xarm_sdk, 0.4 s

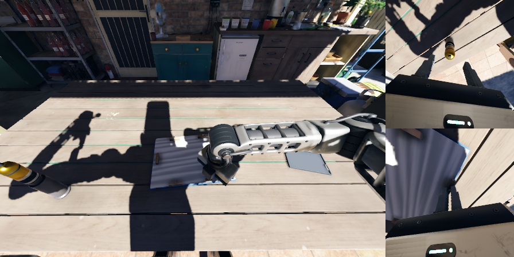R 302 -65 40, 0 0 -100, -71 -70 0, 8. L 257 460 241, -1 0 -100, -69 -72 0, 68. Base. Head 1 47. Camera 120 1 483, 68 1 -73, 2 -100 0
right.set_servo_cartesian([301.5, -65.3, 39.6, -180.0, -0.1, -45.4])
right.set_gripper_position(62)
left.set_servo_cartesian([257.3, 460.4, 241.1, 179.8, 0.2, -43.5])
left.set_gripper_position(527)
base.move(0.0, 0.0, 0.0)
head.move(0.9, 47.0)

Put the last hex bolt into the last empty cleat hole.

right.set_servo_cartesian([301.4, -65.3, 39.6, -180.0, -0.1, -45.3])
right.set_gripper_position(108)
head.move(0.9, 46.9)
